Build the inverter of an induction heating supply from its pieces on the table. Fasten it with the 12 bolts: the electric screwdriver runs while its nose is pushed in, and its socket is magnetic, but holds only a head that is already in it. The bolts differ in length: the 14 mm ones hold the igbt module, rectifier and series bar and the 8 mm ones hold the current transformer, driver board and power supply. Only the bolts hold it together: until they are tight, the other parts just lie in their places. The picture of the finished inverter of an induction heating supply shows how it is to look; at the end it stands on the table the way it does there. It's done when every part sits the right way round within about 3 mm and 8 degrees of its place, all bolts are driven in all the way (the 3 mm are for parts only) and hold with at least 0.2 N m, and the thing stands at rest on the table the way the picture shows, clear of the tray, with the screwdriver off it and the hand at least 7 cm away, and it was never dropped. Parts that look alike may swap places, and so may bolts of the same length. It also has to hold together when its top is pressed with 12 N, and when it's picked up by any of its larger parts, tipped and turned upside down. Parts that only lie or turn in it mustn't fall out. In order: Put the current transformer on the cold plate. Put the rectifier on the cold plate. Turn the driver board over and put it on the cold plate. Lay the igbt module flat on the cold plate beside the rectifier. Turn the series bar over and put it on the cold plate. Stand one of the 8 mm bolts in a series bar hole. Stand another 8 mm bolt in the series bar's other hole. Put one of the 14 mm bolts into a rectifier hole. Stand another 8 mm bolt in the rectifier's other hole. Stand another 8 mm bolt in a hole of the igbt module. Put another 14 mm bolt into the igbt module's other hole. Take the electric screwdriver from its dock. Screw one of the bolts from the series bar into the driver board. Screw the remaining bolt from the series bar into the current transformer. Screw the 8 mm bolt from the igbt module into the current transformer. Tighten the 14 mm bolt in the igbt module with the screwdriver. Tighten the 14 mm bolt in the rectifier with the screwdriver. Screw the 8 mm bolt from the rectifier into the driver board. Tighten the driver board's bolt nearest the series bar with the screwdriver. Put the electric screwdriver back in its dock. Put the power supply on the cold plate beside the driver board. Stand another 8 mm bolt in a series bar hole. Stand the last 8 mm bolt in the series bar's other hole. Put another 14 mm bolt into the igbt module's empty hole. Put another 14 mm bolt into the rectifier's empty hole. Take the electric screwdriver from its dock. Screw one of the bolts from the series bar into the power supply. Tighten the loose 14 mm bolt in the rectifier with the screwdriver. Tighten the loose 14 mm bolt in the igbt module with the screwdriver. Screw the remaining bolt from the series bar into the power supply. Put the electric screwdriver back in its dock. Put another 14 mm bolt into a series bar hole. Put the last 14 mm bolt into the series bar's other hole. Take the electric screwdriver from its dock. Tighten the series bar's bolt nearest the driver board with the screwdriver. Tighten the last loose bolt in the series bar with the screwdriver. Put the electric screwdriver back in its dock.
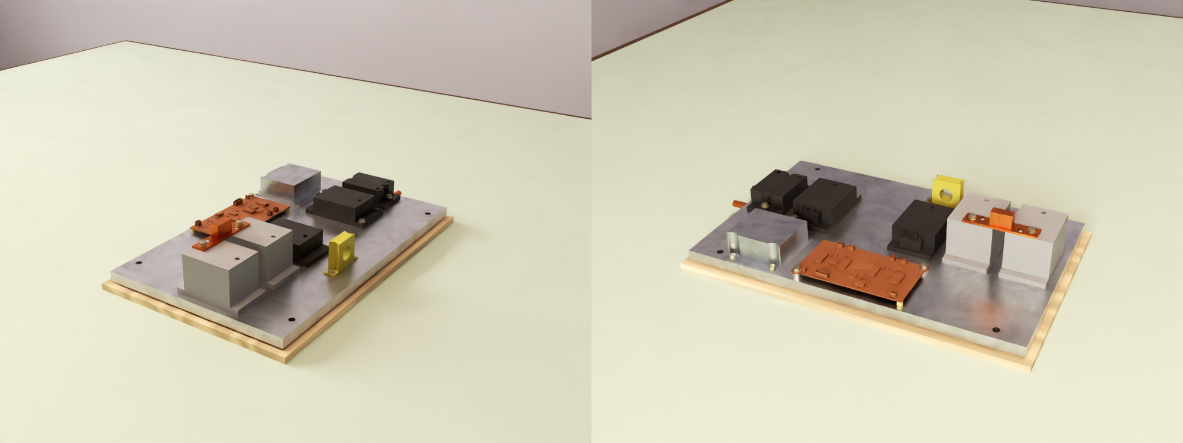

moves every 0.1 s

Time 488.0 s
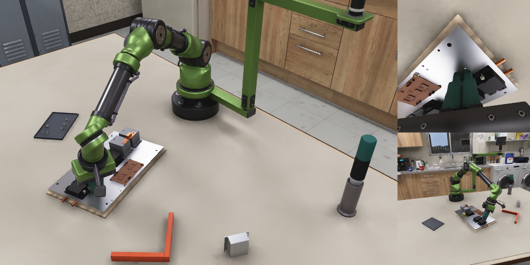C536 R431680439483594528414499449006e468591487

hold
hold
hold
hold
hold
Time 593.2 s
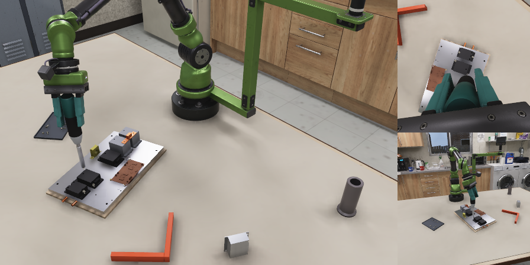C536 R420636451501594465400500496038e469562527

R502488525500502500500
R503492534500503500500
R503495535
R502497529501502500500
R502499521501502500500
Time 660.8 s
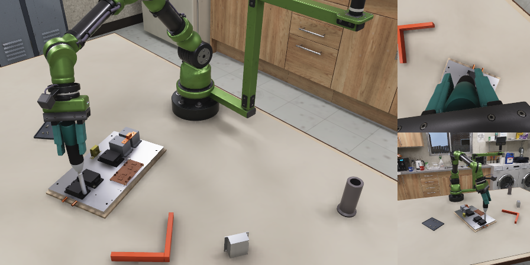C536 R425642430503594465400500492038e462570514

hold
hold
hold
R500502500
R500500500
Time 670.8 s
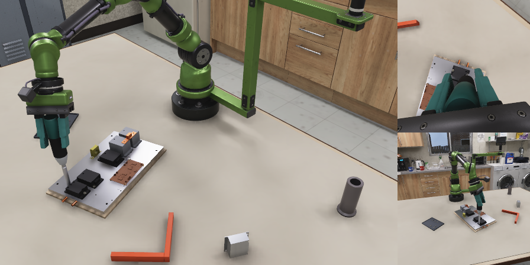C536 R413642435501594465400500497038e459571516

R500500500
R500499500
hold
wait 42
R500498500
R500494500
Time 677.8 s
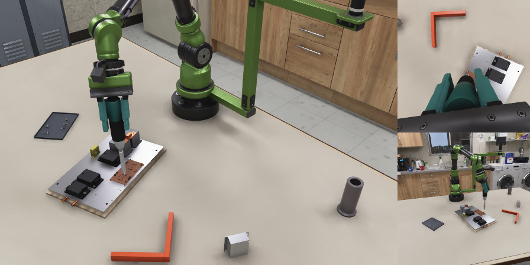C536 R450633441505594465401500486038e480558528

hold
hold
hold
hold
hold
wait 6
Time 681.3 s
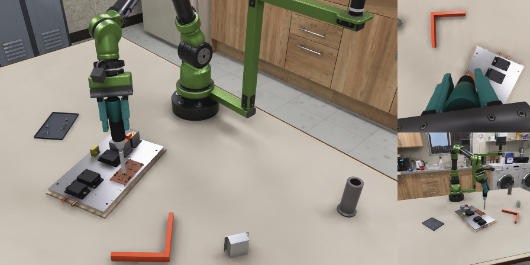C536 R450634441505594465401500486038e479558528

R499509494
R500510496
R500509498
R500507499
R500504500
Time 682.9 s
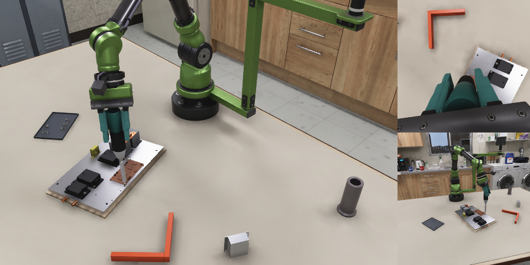C536 R450639439505594465401500486038e477559526

R500500500
R500501500
R500501500
R500501500
hold
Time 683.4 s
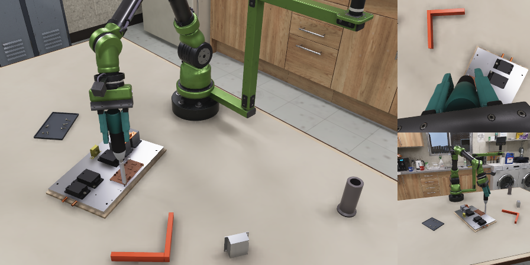C536 R450640439505594465401500486038e477559525

R500500500
R500500500
R500501500
R500502501
R500502500
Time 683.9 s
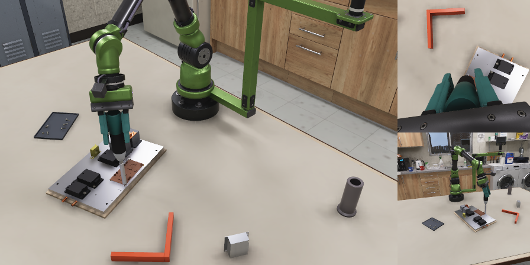C536 R450641439505594465401500486038e477560525

R499503500
hold
R500504500
R500504500500500501500
hold
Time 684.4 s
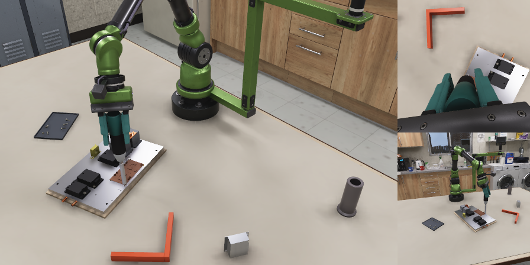C536 R450642438505594466401500486038e476560525

R499504501
hold
R500503500
hold
hold
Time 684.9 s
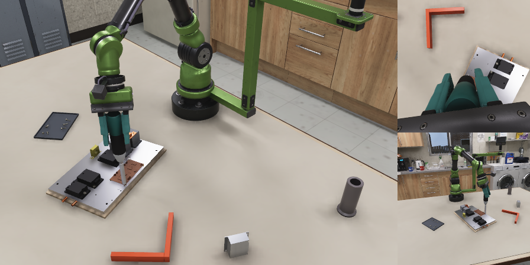C536 R450642439504594466401500486038e477560525

hold
R500504500
hold
hold
hold
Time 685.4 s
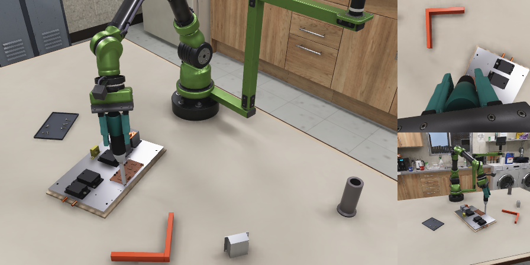C536 R450642439504594466401500486038e477560525

hold
hold
hold
hold
hold
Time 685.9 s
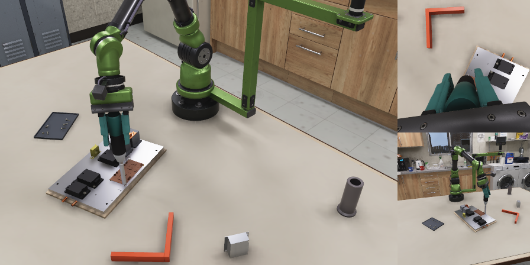C536 R450642439504594466401500486038e476560525

hold
R500504500
hold
hold
hold
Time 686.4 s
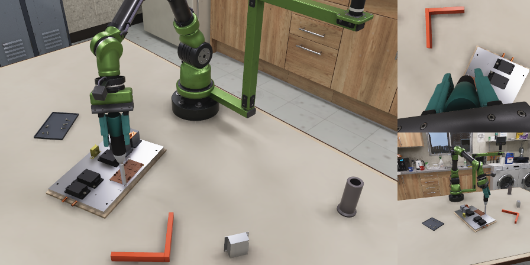C536 R450642439504594466401500486038e476560525

hold
hold
hold
R500504500
hold
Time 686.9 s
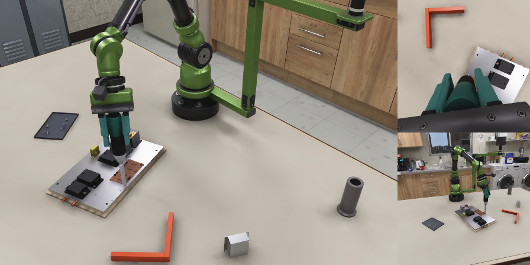C536 R450643439504594466401500486038e476560525

hold
hold
R499504500
hold
hold
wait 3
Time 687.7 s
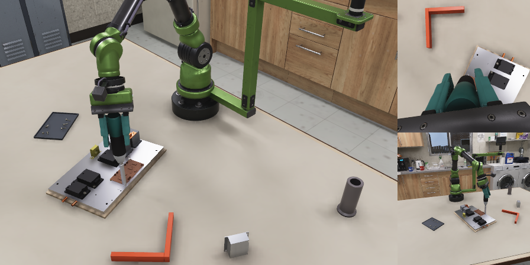C536 R450643439505594466401500486038e476560524

R500501500
R500499500
R500499500
hold
R500500500
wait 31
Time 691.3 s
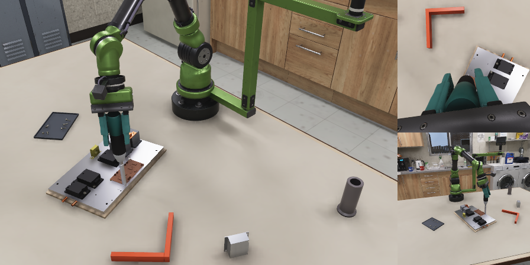C536 R450642439504594466401500486038e477560525

hold
hold
hold
hold
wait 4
R500498500
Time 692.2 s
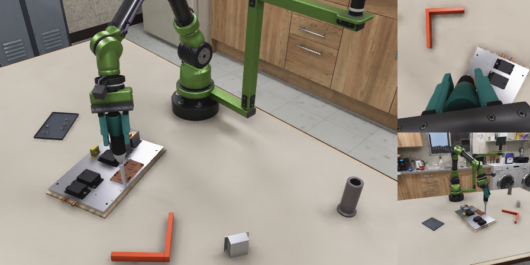C536 R450642439504594466401500486038e477560525

R500494500
R500490500
R500487500
R500488504
R500487512500501500500
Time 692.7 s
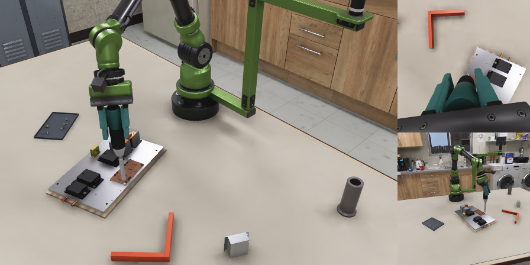C536 R450637440504594465401500486038e478559526

R500487525500502500500
R500490538500502500500
R500493545501503500500
R501495545501503500500
R501497538
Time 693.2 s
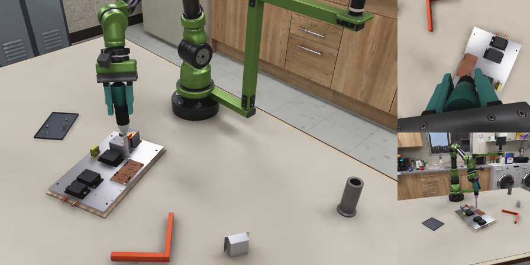C536 R450633460502594465400499491038e490554539

R500498528500502500500
R500499517
hold
hold
hold
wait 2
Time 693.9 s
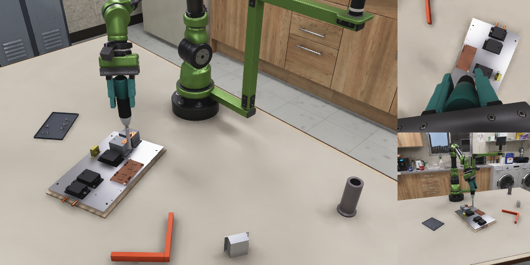C536 R450633466502594465400499493038e495554544

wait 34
R499501500
R498506496
R498510494
R499511495
R500511497
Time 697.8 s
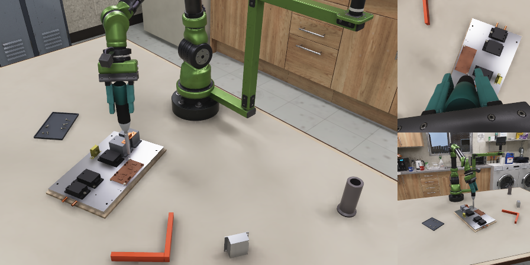C536 R449637464502594465400499493038e492554541

R500510499
R500507500
R500503500
hold
hold
hold
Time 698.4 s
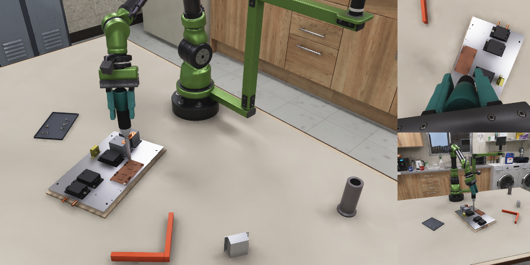C536 R450641464502594465400499493038e491554540

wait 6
R500500500
R500501500
R500502500
R500502500
R500502500
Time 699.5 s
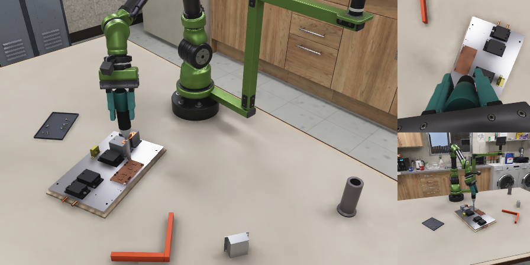C536 R450641464502594465400499493038e491554540

R500503500
R500504500
R500504501
R500504501
R500505500
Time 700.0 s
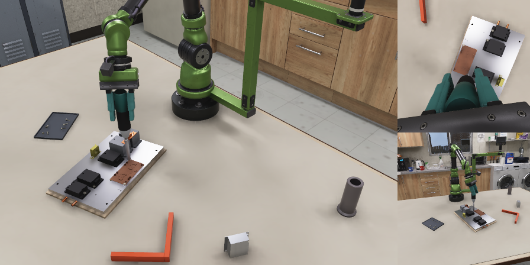C536 R449642464502594465400499493038e491554540

R501505500
hold
hold
hold
R500504500500500500500
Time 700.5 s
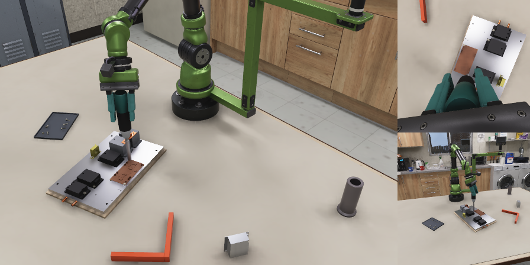C536 R450642464502594465400500493038e490554540

hold
hold
hold
hold
hold
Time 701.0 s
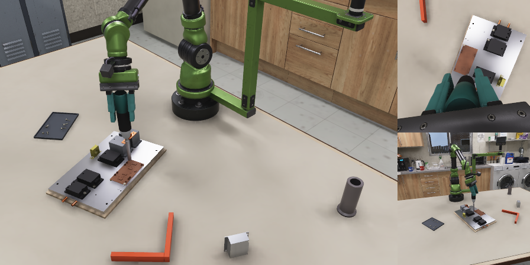C536 R450642464502594465400500493038e490554540

hold
hold
R500504500
hold
hold
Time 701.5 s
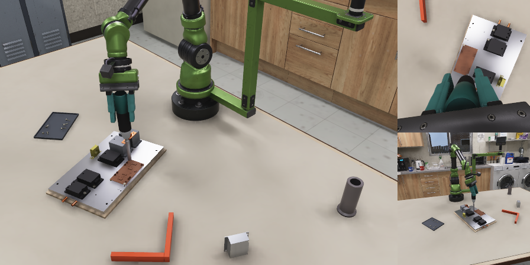C536 R449643464502594466400500493038e490554540

hold
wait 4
R500501500
R500499500
R500499500
R500500500
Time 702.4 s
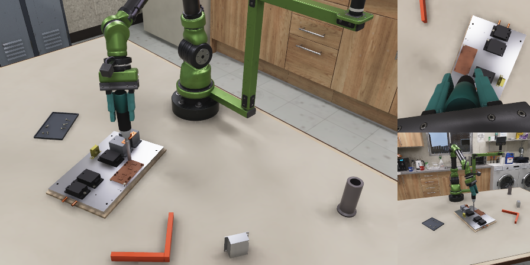C536 R449642464502594466400500493038e490554540

R500500500
hold
hold
hold
hold
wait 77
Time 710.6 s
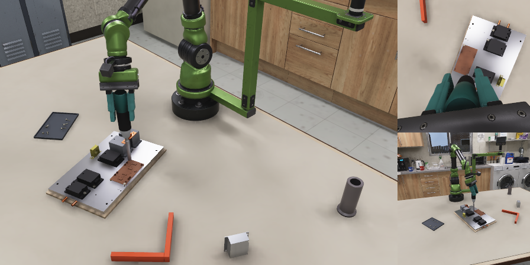C536 R449642464502594465400500493038e490554540

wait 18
R500499500
R500496500
R500492500
R500488500
R501487500
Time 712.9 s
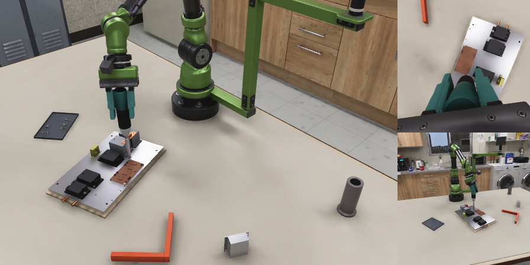C536 R450640464502594465400500493038e491554541

R502485498500498498500
R505483496501495496500
R511483493501491493500
R519485490500487491500
R523488487500486489500
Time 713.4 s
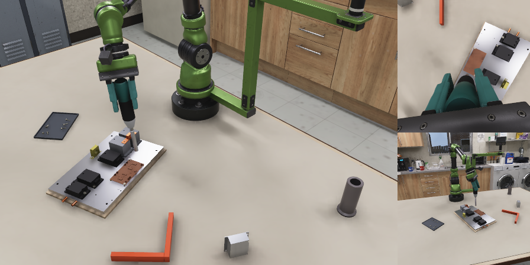C536 R454632461515593467402509480038e490554539

R525491486500485489500
R529493485500485489500
R534493483500485489500
R540494481499485489500
R546494481498486489500
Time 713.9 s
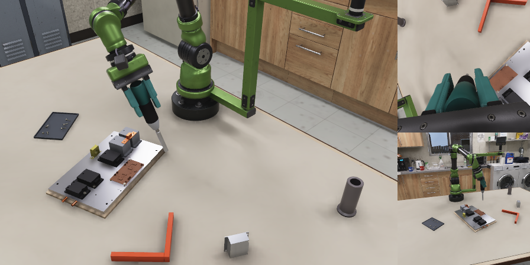C536 R472628452542587475415528455038e483556532

R550494480498487491500e491504488
R551494480498488492500
R550495480497490493500
R551496481497491495500
R552495483497492496500
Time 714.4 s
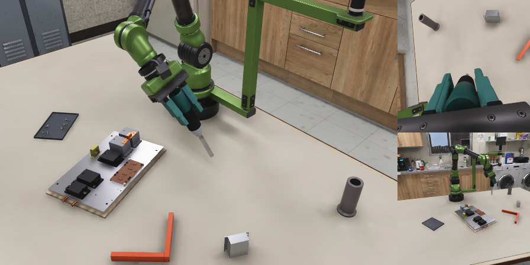C536 R499626442558579483432536437038e480559525

R552495484497492497500
R552495485496493498500
R552495486496494499500
R553494487496495500500
R553494488496496501500
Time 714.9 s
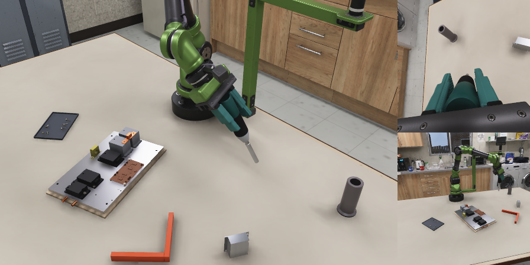C536 R527624434563577486442534426038e483561517

R553494488496496502500
R552495488496496502500
R552495489495496503500
R552495490495497504500
R552495491495498505500
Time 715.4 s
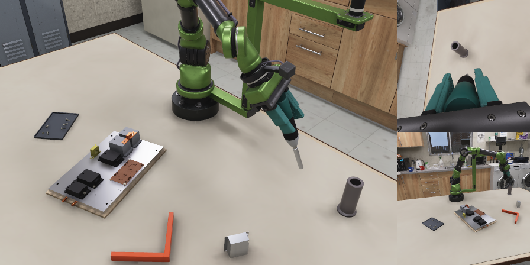C536 R556621428560579485447525419038e492564508

R552494491495498507500
R551494492494497508500
R550495493494497508500e531516481
R547496494495498508500e528520479
R542496494496499507500e528522480
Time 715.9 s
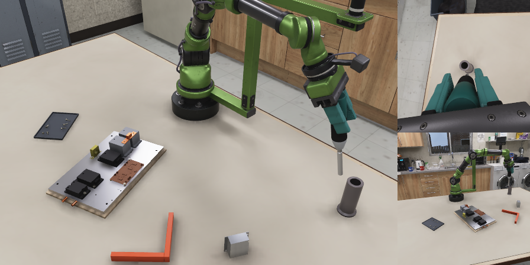C536 R583619425549585481449510415038e508572498

R530499496497499506500e523519485
R518501497498499504500
R508501498
R502500499499500500500
hold
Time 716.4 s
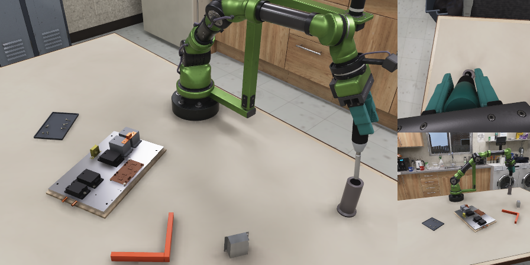C536 R593620424544587479449504414038e516578494

R500498500
hold
hold
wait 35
R500500500
R501509500500500502500e498505494
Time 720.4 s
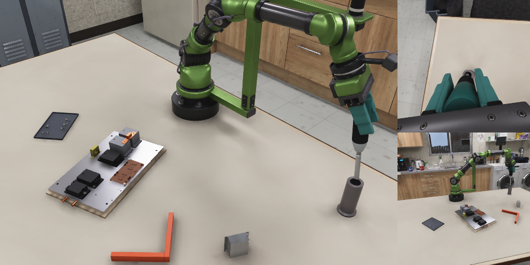C536 R593620423544587478449504414038e516578494

R503520499501500503500
R506527499501500504500e504514488
R508529499501500505500e506518487
R507527498502500505500
R506524498502500504500e507516490
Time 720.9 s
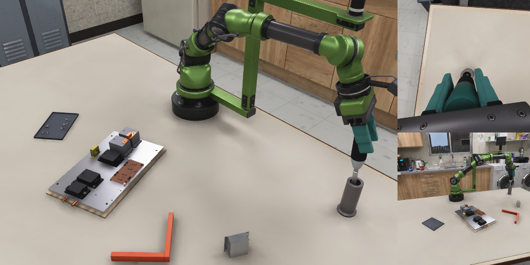C536 R596633423537591480449502414038e518586488

R505521498501500503500
R503518498501500503500e503515491
R503515499501500503500e502516490
R503514500
R503512499500500502500e502512494
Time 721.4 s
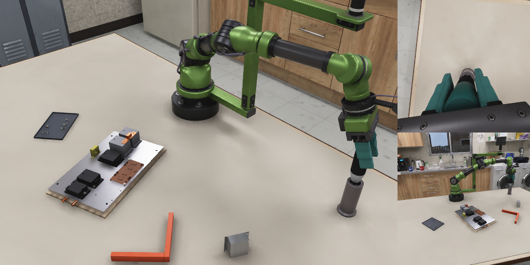C536 R598643422532593481449500414038e520594483

R502509499
hold
R500501500
hold
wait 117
R500500500500500500518
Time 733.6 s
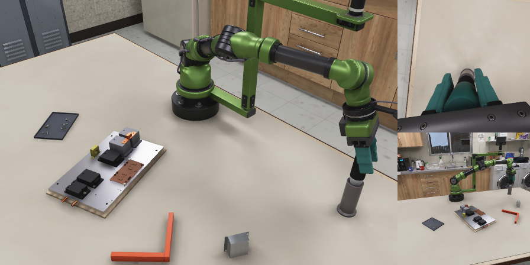C536 R598646422530593481449499414038e521596482

hold
hold
hold
hold
R495495503
